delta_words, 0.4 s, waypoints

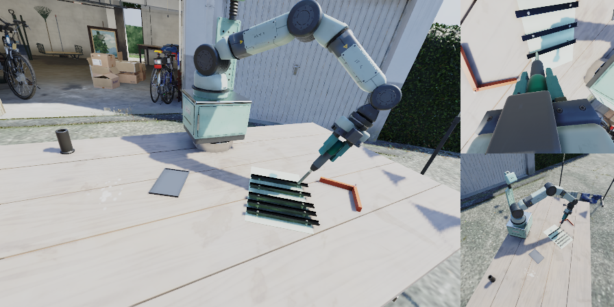R 364 294 619, -41 91 6, -90 -41 15, 34. Camera 451, 5 47 88, 99 -11 0

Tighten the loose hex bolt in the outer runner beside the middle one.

R right 6 up 1 near 1 tipleft 2 close 34
